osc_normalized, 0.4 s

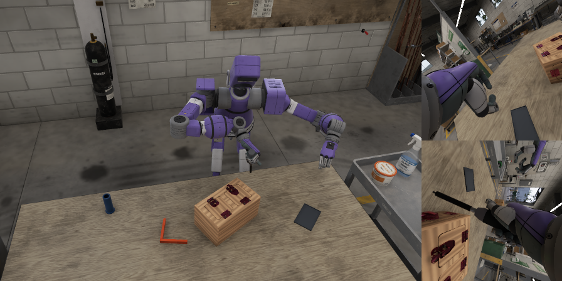R 485 24 285, 74 -27 -62, 30 95 -6, 0, tips 65 96 78, 21 30 72, 6 27 61, -11 24 56. L 490 373 296, 31 -15 -94, -85 40 -34, 7, tips 17 -31 106, 18 -63 108, 7 -43 74, -10 -40 66. Base. Camera 1588 -211 1386, -76 3 -64, 1 100 3

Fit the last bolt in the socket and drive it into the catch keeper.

[0.108, -0.133, 0.217, -0.047, -0.220, 0.372, 1.00, 0.000, 0.000, 0.000, 0.000, 0.000, 0.000, 0.000, 0.000, 0.000, 0.000, 0.000, 0.000, 0.000, 0.000, 0.000, 0.000, 0.000, 0.000, 0.84, 0.000, 0.000, 0.000, 0.000, 0.000, 0.000, 0.000, 0.000, 0.000, 0.000, 0.000, 0.000, 0.000, 0.000, 0.000]
